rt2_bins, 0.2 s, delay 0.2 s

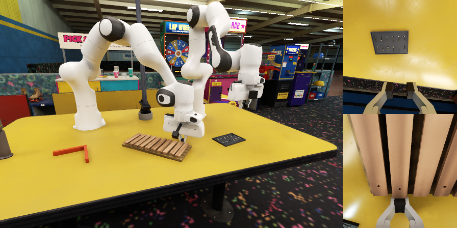R 455 110 28, 0 0 -100, -67 -74 0, 0. L 495 410 190, 0 0 -100, -18 98 0, 22. Camera 1155 -174 401, -91 29 -30, 30 95 1

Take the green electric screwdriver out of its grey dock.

0 128 128 128 128 128 128 255 128 128 128 128 128 128 185
